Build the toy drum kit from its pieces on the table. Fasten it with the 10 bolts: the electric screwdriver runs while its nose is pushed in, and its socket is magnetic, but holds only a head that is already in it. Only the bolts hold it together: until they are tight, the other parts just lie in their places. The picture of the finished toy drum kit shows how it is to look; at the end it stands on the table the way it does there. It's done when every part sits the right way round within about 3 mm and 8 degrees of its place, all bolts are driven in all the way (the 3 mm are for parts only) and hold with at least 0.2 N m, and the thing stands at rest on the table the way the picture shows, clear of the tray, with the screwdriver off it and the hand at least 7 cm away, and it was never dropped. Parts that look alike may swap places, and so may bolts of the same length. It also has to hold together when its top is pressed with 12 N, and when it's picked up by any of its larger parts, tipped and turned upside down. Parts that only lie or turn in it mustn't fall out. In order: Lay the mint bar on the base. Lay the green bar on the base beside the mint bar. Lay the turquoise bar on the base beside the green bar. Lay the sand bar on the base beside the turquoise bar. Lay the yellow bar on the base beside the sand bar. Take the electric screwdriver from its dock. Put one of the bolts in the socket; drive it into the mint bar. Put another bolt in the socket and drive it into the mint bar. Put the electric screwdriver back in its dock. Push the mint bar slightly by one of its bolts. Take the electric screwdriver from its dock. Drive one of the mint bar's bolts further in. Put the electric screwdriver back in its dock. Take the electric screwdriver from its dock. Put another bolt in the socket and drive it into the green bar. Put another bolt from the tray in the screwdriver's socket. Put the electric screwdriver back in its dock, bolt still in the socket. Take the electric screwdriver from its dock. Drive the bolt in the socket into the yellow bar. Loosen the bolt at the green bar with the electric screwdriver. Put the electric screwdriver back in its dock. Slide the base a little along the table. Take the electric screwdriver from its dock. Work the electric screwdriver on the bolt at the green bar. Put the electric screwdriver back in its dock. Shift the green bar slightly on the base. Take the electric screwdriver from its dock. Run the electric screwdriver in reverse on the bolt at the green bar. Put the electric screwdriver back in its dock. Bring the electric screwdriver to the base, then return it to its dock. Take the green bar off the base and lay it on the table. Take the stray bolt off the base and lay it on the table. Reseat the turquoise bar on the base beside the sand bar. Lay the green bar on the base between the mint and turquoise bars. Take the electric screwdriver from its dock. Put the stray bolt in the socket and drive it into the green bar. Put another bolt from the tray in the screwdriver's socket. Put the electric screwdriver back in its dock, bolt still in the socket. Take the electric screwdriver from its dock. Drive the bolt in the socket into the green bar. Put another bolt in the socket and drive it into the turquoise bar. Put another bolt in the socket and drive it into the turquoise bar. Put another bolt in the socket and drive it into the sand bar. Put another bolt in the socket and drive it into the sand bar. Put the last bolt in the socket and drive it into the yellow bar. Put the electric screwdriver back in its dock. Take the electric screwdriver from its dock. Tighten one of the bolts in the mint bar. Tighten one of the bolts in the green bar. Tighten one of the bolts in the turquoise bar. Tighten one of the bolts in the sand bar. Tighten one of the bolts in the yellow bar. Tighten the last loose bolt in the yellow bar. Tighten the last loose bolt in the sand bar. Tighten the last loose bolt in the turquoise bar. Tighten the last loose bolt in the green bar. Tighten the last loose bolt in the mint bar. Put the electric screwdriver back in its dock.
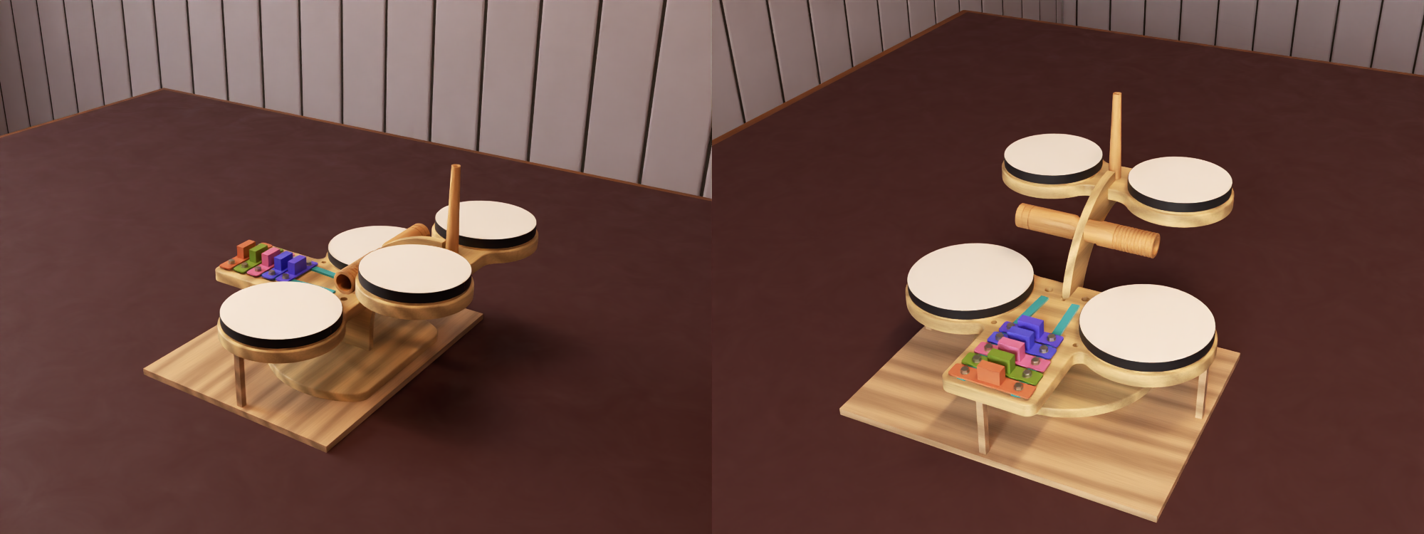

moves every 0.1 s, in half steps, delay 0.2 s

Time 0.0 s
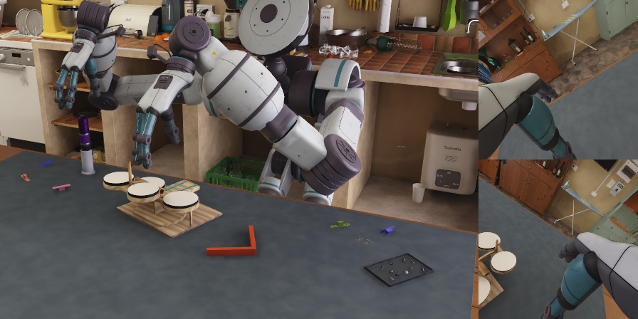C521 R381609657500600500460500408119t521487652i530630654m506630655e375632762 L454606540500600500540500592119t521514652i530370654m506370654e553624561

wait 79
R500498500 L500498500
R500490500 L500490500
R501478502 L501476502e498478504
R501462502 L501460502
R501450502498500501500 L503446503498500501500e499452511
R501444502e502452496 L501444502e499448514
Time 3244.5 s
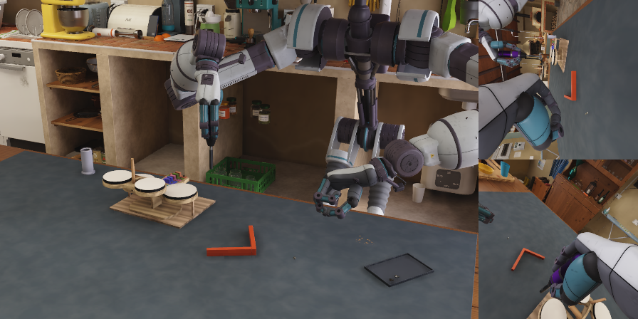C521 R481626629501600500489500401025t522536653i533580654m509582654e449629746 L553665576448560440581512442000t524449632i528435635m509446584e709605612

R538482462 L465500512489490512500e486602527
R537480461 L464500513486490511500e481600530
R546476453 L454500517482488513500e468612536
R560470444 L440502521478486518500e454630543
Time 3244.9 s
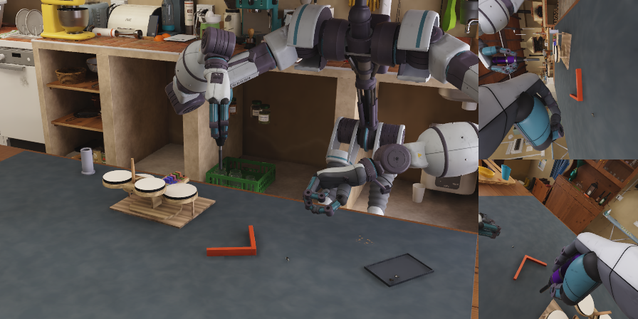C521 R488622621501600500489500401025t522536653i533580654m509582654e452629734 L546665579447552433583513446000t524449632i528435635m509446584e706624616

R570470435 L437504523477484519500
R572474427 L438502522478484518500
R571482425 L444500520480486517500
R571492425498500501500 L451502519481488514500
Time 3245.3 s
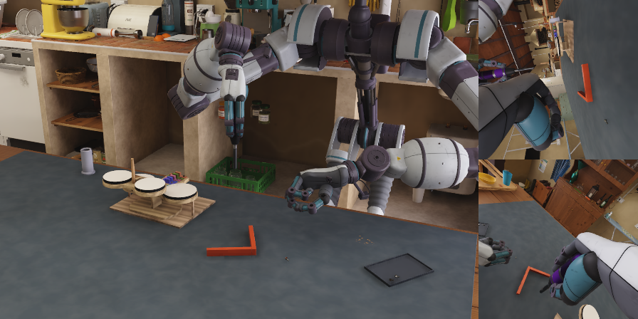C521 R500617609501600500489501401025t522536653i533580654m509582654e458628714 L534664582449536422586516452000t524449632i528435635m509446584e695650626

R564506432 L457504517481488512500
R555520445 L460504515485488509500
R540532461 L465504512486492508500
R526538474 L471502511490494506500
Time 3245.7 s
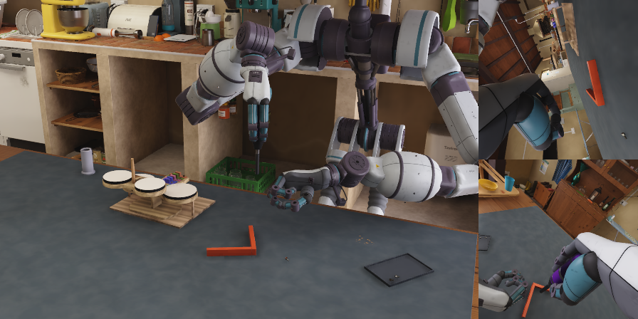C521 R516618592500600501489501401025t522536653i533580654m509582654e467627699 L524664585454520414589519458000t524449632i528435635m509446584e683669639

R516534483 L479500508492496505500
R508522490 L487500506495496503500
R502510496 L494500501
R502504499
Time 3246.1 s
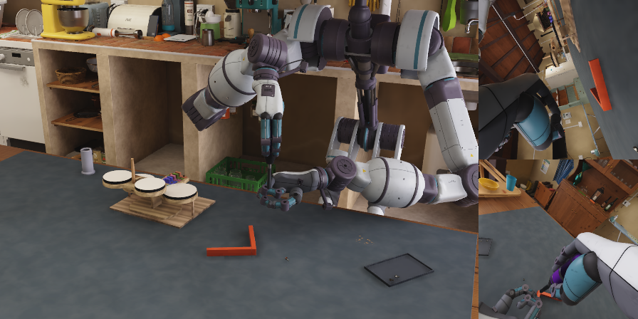C521 R520624588500600500489500401025t522536653i533580654m509582654e470631697 L519664587456514411589520459000t524449632i528435635m509446584e676677647

hold
R501498502
hold
hold
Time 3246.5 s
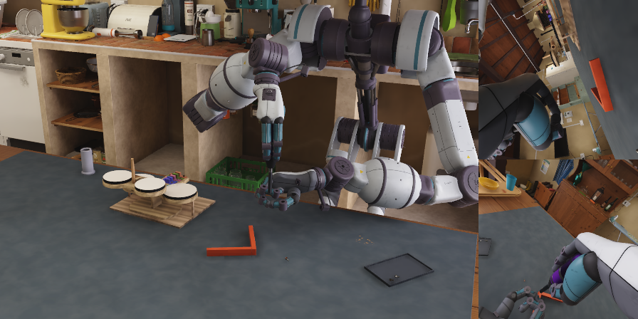C521 R520626588500600500489500401025t522536653i533580654m509582654e470631697 L519664587457514411589520460000t524449632i528435635m509446584e675677647

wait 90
R496492500
R489482502
R480470505
R466458509
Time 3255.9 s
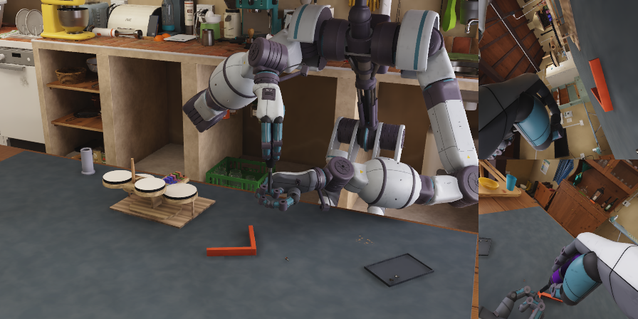C521 R518624588500600500489500401025t522536653i533580654m509582654e470630697 L519664587457514411589520460000t524449632i528435635m509446584e675677647

R447452517
R428452524e464468529
R413462526
R401468526
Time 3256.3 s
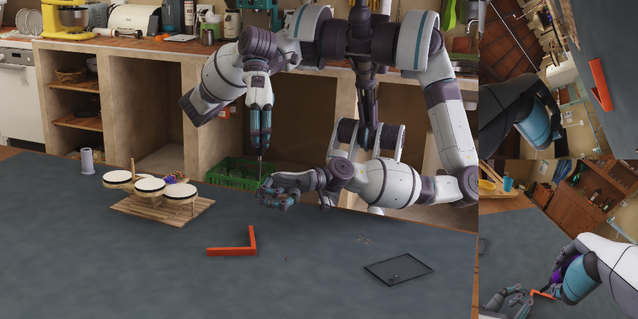C521 R509616591500600500489500401025t522536653i533580654m509582654e465625700 L519664587457514411589520460000t524449632i528435635m509446584e675677647

R401476526
R405480529
R407482529
R405482529
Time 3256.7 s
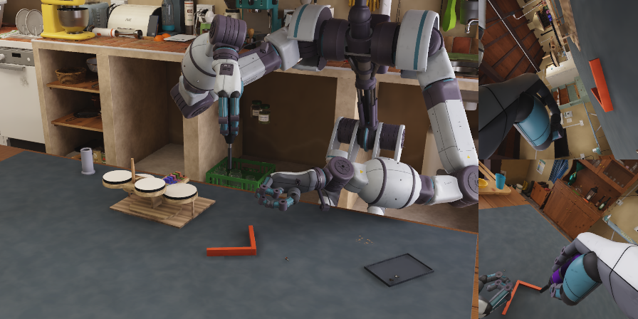C521 R488611597501600500489500401025t522536653i533580654m509582654e458622710 L519664587457514411589520460000t524449632i528435635m509446584e675677647

R402484528
R405490529
R417494526
R432496519e484486531
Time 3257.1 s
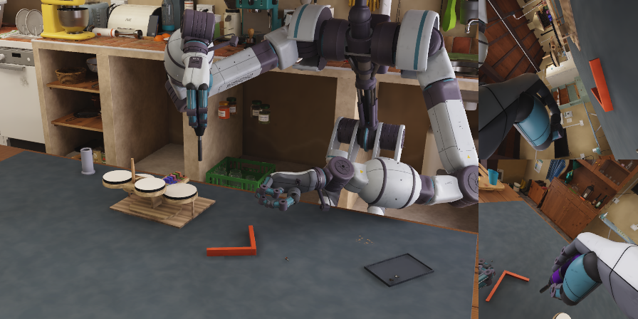C521 R466608603501600500489500401025t522536653i533580654m509582654e452619719 L519664587457514411589520460000t524449632i528435635m509446584e675677647

R452496513
R469498510
R485500507
hold
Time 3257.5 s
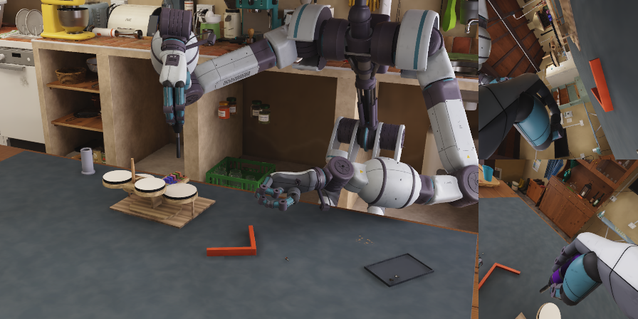C521 R457608606501600500489500401025t522536653i533580654m509582654e450618725 L519664587457514411589520460000t524449632i528435635m509446584e675677647

R500496500
hold
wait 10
Le493514519
Le485528537
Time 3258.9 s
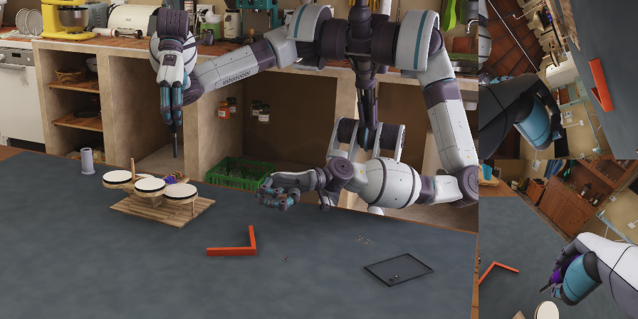C521 R456608606500600500489500401025t522536653i533580654m509582654e450618725 L519664587457514411589520460000t524449632i528435635m509446584e675677647

Le480534548
Le478534549
Le477534550
Le474532549
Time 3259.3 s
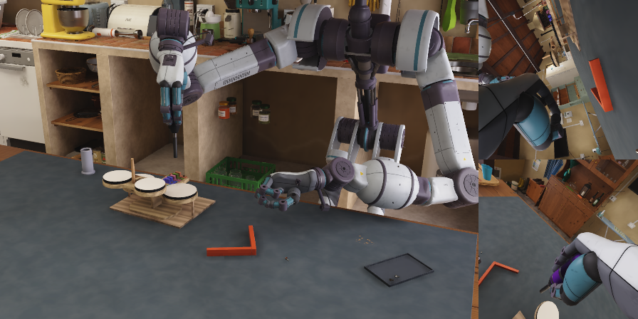C521 R456608606500600500489500401025t522536653i533580654m509582654e450618725 L519664587457514411589520459000t524449632i528435635m509446584e672683655

Le472530550
Le472528550
Le471526551
Le467526553
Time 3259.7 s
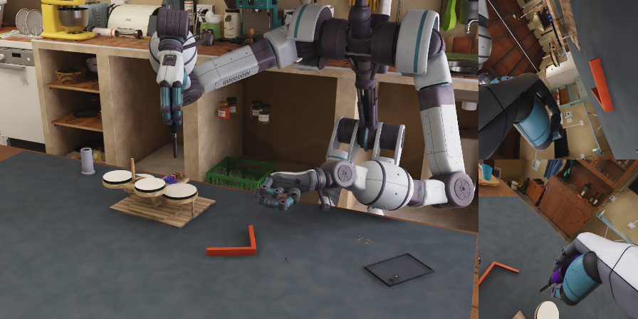C521 R456608606500600500489500401025t522536653i533580654m509582654e450618725 L519664587456514411589520459000t524449632i528435635m509446584e667689665

Le463526554
Le471520544
hold
hold
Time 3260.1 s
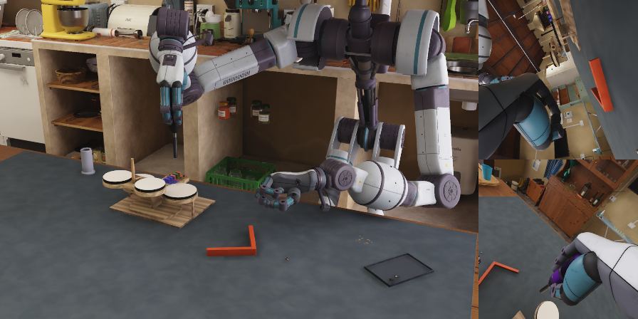C521 R456608606500600500489500401025t522536653i533580654m509582654e450618725 L519664587456514411589520459000t524449632i528435635m509446584e660694674

hold
hold
hold
hold
L503498498502504499500t501500500i500500499m500500501
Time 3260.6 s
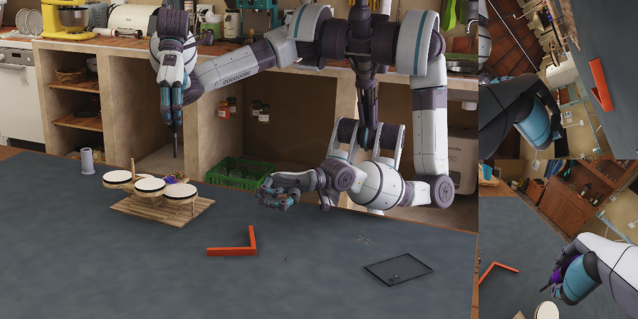C521 R456608606500600500489500401025t522536653i533580654m509582654e450618725 L519664587457514411589520460000t524449632i528435635m509446584e660694675

L505498492507512496500t501503501i500497500m500500503
L508496483516522488500t500506501i499494500e551452400
L512494478523534481500t500506501m500500503e566420360
L513490475525538480500m499500506
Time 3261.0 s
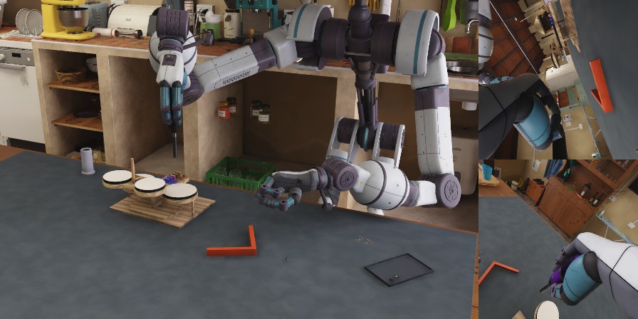C521 R456608606500600500489500401025t522536653i533580654m509582654e450618725 L519664586451520415587519454000t525451633i528432635m509446587e665689665

Ri498491498 L515492474524538478500m500501504
L513496475523536476500i500499500m500500503
L514496473523536476500e527384384
L513500471524542471500m500499501
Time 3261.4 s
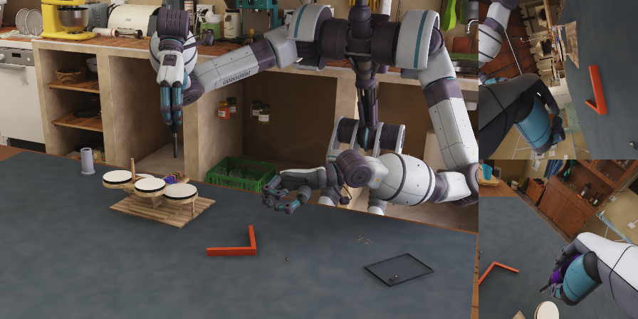C521 R456608606500600500489500401025t522536653i533581655m509582654e450618725 L521664582436541434576515436000t524455633i527429635m509446592e678667636

L513506468526548465500
Rt501526491 L508512471526554458500
L504524476523558453500
L500528481519558451500
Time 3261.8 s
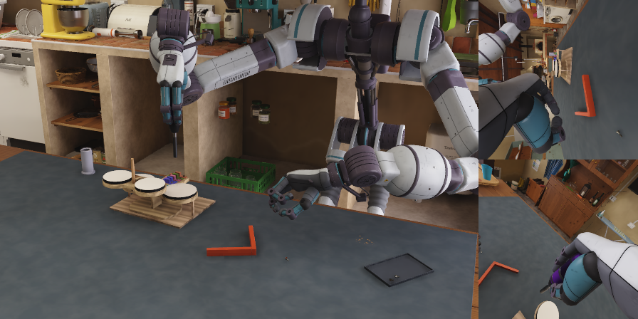C521 R456608606500600500489500401025t522536653i533581655m509582654e450618725 L524666577433565464555512417000t524455633i527428635m509445593e672650619

L496534486514556451500
L494538487509554450500
L492542486504556446500
L492542486498556444500
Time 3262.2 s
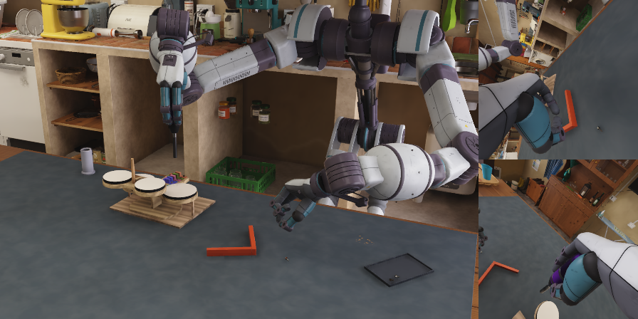C521 R456608606500600500489500401025t522536653i533581655m509582654e450618725 L524675575449586496521508403000t524455633i527428635m509445593e646635608

L489540490492556446500
L493540493489552448500
L493536497485548453500
L496528498486538462500e353442559
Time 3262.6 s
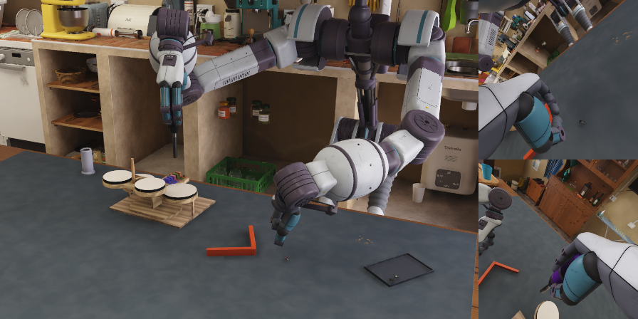C521 R456608606500600500489500401025t522536653i533581655m509582654e450618725 L524684573483598507483505401000t524455633i527428635m509445593e609619610

L497518499489528474500
L500506496492516484500
L502504499
hold
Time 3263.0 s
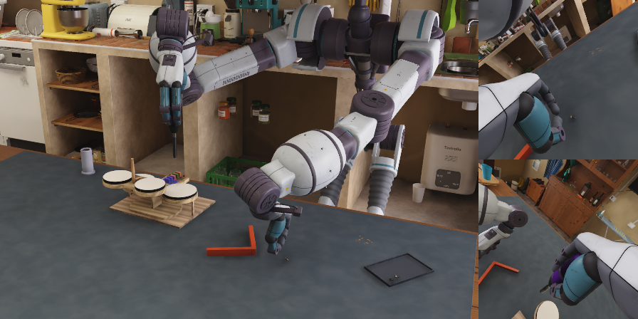C521 R456608606500600500489500401025t522536653i533581655m509582654e450618725 L524689572502600503464503407000t524455633i527428635m509445593e585611621

hold
hold
hold
hold
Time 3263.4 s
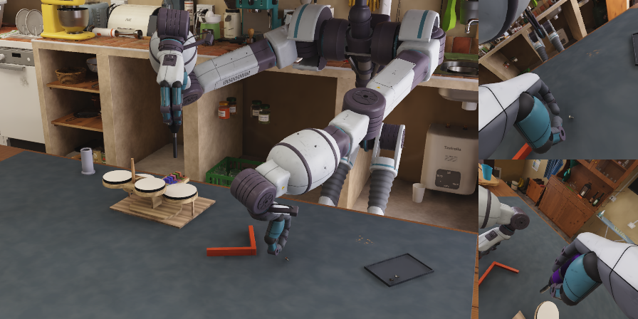C521 R456608606500600500489500401025t522536653i533581655m509582654e450618725 L524689572504600502463503407000t524455633i527428635m509445593e584611622

hold
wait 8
Ri499491497
hold
hold
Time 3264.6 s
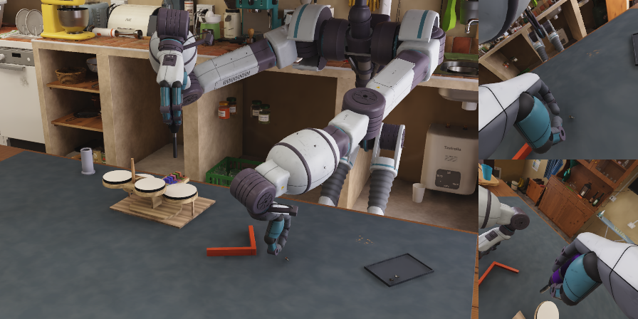C521 R456608606500600500489500401025t522536653i533581655m509582654e450618725 L524689572504600502463503407000t524455633i527428635m509445593e583611622

hold
Rt501527491
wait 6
L502500499
L506502499500498500500
L514506496500494500500
L525514491500492500500
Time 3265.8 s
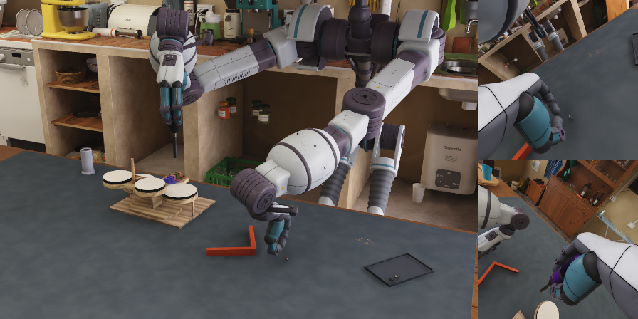C521 R456608606500600500489500401025t522536653i533580654m509582654e450618725 L525689572504600502464503407000t524455633i527428635m509445593e584611622

L527520490500490500500
L522520491500492500500e530508484
L513518494500494500500
L506516499
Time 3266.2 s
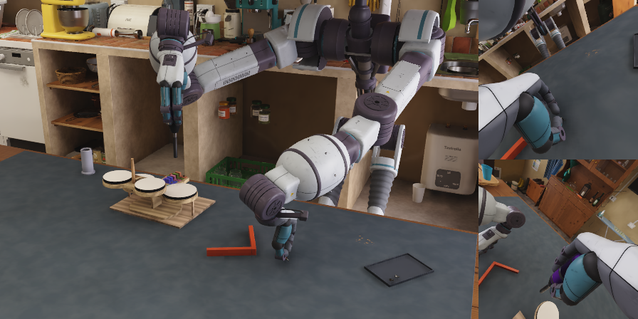C521 R456608606500600500489500401025t522536653i533580654m509582654e450618725 L530693569505600501470503405000t524455633i527428635m509445593e592614617

L503514501
L502508499
hold
hold
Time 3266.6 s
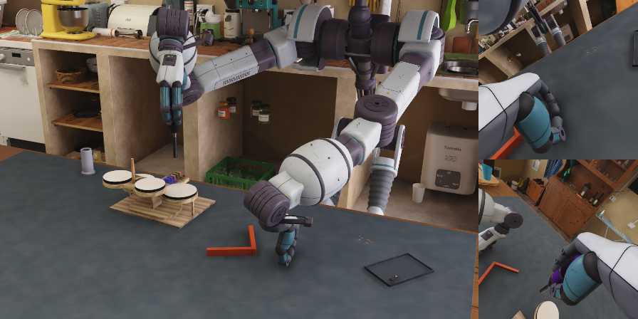C521 R456608606500600500489500401025t522536653i533580654m509582654e450618725 L531696569505600502471503404000t524455633i527428635m509445593e591615618

L500500500
hold
hold
hold
hold
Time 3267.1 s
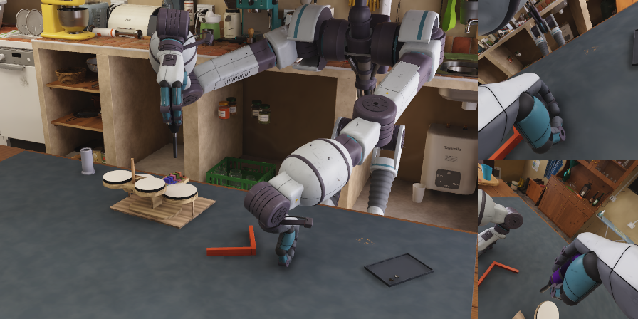C521 R456608606500600500489500401025t522536653i533580654m509582654e450618725 L530696569505600502471503404000t524455633i527428635m509445593e591615618

hold
L500500500
L502502499
hold
L502502499
L500502500
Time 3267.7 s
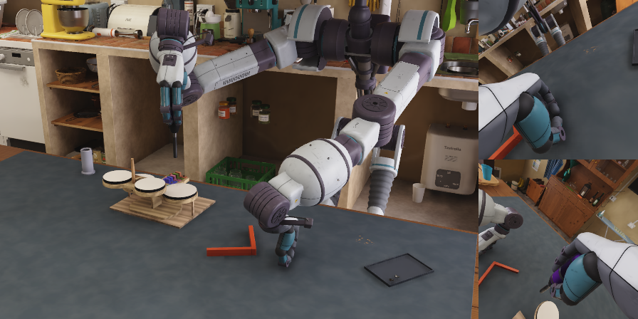C521 R456608606500600500489500401025t522536653i533580654m509582654e450618725 L531696569505600502471503404000t524455633i527428635m509445593e590615618

hold
Li500500501
hold
Lt500501501
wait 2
L501502502
Li499500501
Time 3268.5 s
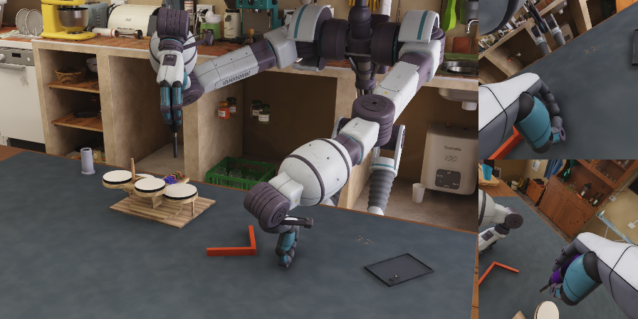C521 R456608606500600500489500401025t522536653i533580654m509582654e450618725 L531696569505600502471503404000t524455633i527428635m509445593e590615619

L501502502
hold
hold
hold
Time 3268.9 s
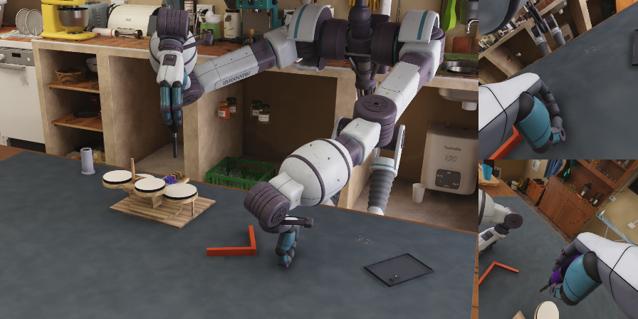C521 R456608606500600500489500401025t522536653i533580654m509582654e450618725 L531696569505600501471503404000t524455634i527428635m509445593e591615618

Li499498500
Lt499500499
hold
Lt500497500i500503500
Lt500495500i500504500
Li500504500
Lt500496500i500504500
L500500500t500501500i500500501
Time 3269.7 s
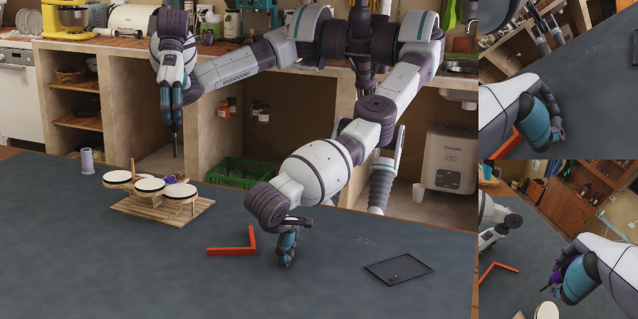C521 R456608606500600500489500401025t522536653i533580654m509582654e450618725 L531696570505600502471503404000t524452633i527431635m509445593e591615618

Lt501500500i500501500m500500498
Lt500499499m500500496
hold
Lt500499500i500501500m500500497
